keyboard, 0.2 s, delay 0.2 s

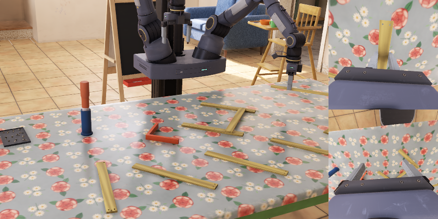R 62 372 1861, 0 100 0, 91 0 41, 110. L 619 596 1914, 0 100 0, 32 0 95, 30. Base. Camera 1446, 1 36 93, 100 -2 0

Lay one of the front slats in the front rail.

R> a1 w1 L> r1 w1 x9 B 4 1 -0.6
